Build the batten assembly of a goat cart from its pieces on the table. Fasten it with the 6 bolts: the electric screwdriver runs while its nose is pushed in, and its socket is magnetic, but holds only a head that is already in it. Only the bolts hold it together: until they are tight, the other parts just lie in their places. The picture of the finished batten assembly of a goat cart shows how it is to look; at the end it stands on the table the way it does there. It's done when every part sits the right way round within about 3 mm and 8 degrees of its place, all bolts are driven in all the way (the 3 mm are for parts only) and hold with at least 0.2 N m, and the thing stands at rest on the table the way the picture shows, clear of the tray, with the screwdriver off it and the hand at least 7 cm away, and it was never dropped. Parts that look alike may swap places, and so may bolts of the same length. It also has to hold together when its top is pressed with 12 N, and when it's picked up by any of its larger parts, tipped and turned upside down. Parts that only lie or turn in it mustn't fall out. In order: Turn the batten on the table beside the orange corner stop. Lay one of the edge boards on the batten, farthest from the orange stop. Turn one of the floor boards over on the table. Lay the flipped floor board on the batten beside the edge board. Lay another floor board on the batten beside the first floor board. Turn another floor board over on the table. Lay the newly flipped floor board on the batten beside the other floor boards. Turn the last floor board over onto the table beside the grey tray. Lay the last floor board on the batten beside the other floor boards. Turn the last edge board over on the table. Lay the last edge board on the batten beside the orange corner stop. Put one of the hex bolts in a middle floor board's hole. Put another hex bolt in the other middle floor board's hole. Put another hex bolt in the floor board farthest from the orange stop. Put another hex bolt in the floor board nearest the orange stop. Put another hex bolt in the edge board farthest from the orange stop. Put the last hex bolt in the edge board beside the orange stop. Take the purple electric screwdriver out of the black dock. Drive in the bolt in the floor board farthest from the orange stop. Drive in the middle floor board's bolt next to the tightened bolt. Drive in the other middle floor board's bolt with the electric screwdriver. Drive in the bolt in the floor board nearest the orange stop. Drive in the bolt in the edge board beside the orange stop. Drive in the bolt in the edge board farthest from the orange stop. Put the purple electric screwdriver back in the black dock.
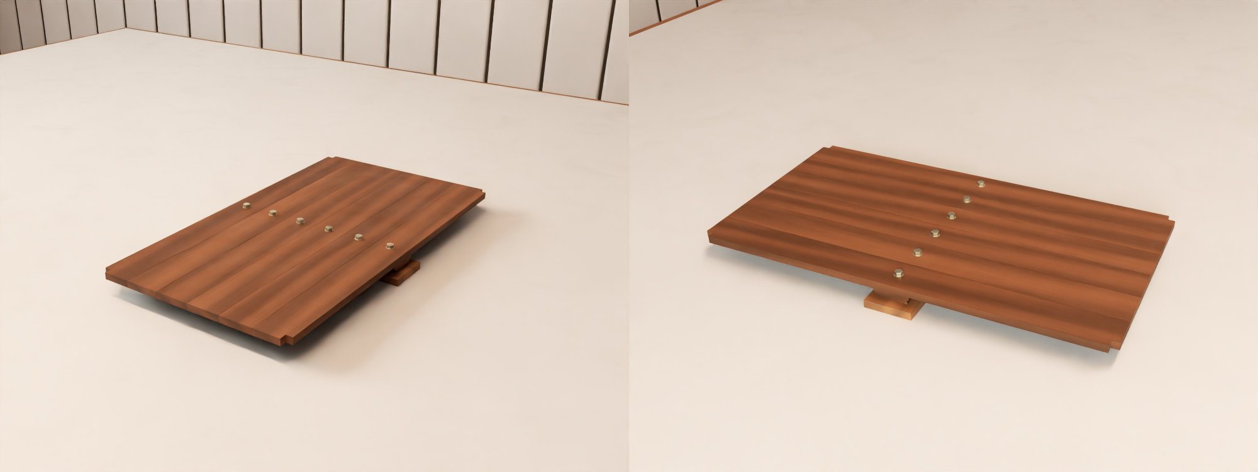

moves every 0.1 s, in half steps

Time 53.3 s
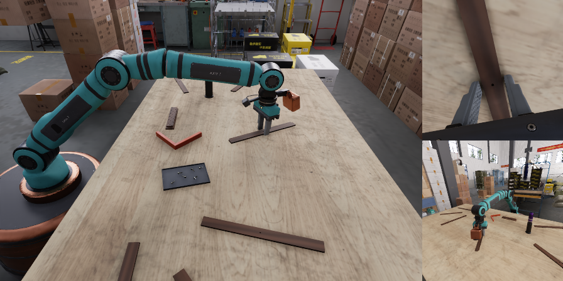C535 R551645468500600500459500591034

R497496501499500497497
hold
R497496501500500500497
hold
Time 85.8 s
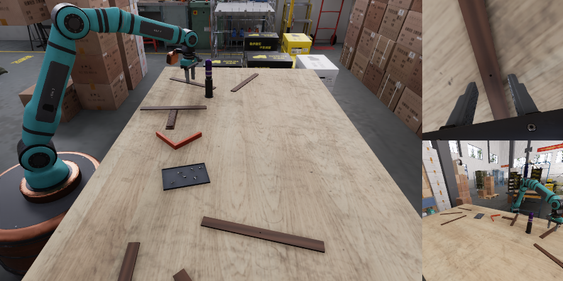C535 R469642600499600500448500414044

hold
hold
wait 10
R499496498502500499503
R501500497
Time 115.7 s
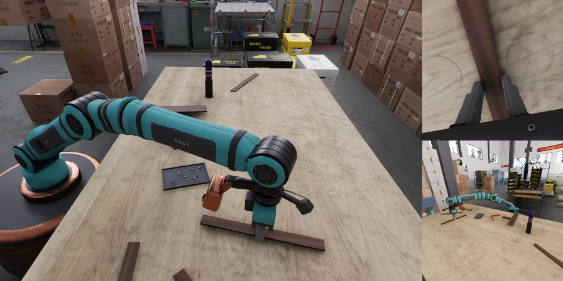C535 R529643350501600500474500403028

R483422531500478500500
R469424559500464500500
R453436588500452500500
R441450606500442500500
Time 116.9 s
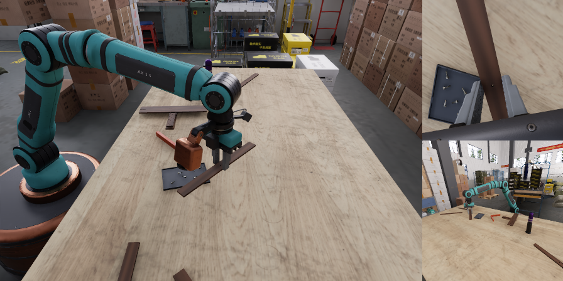C535 R504627398501600500575499434028

R439494610500414500500
R441494607500416500500
R442496604500414500500
R442496602500414500500
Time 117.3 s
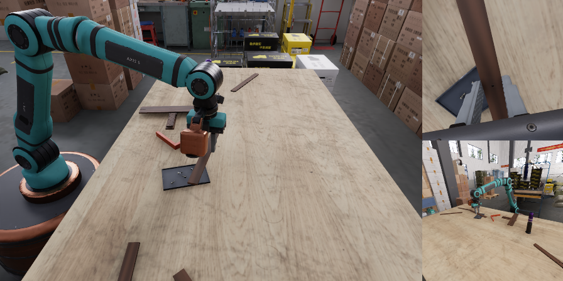C535 R494627416501600500598499480028

R441496602500414500500
R442496602500416500500
R440494604500416500500
R439494608502414500500
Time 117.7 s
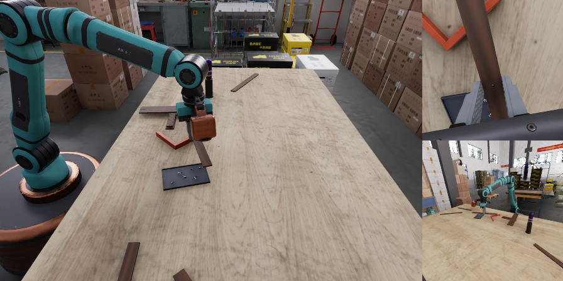C535 R484626434501600500595500532028

R438494612502414501500
R437494616502416501500
R436496619500420500500
R436496617500422500500
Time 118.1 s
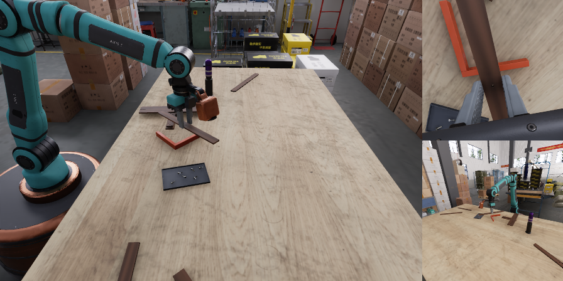C535 R473626454500600500566500575028

R436500615502426499500
R435500614502430499500
R436506615503438501500
R438514617501442502500
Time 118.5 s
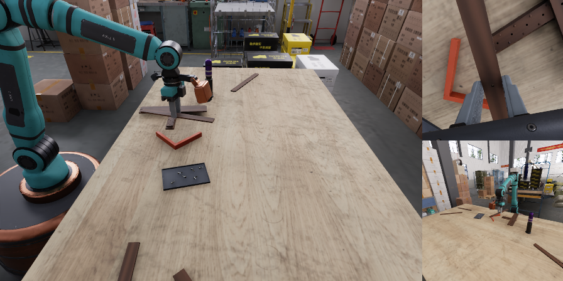C535 R462627474501600500527500596028

R448528602502452501500
R459546581502462500500
R471550551502476500500
R485544527
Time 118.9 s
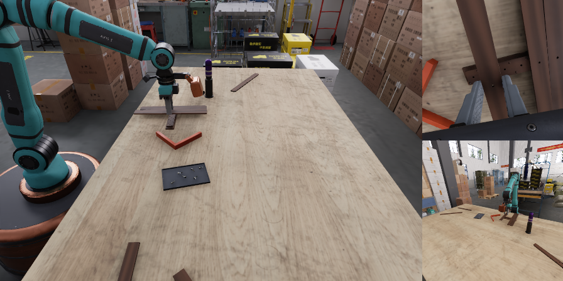C535 R455632489500600500503500600028

R494528508
hold
R498502500
hold
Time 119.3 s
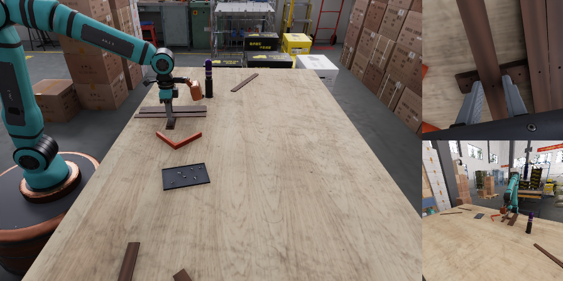C535 R453637491500600500500500600028

hold
R500498500
hold
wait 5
R498498504
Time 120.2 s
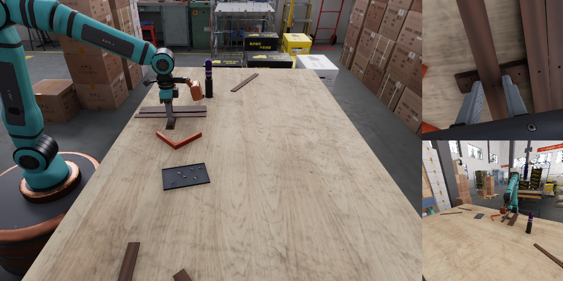C535 R454638491500600500500500600028

R498502514
R498506526
R498508536
R498508540
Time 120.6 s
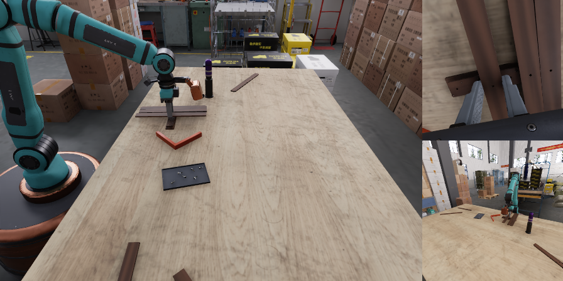C535 R454639496500600500500500600028

R498504534
R498502526
R498502516
R498504510
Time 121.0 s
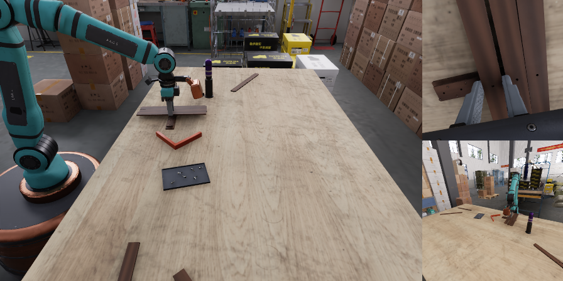C535 R453640500500600500500500600028

R498504508
R498500508
hold
R500498504
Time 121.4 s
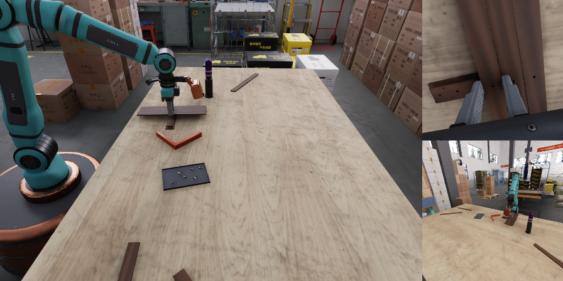C535 R453640501500600500501500600028

R500498502
hold
hold
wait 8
R498498500500500500507
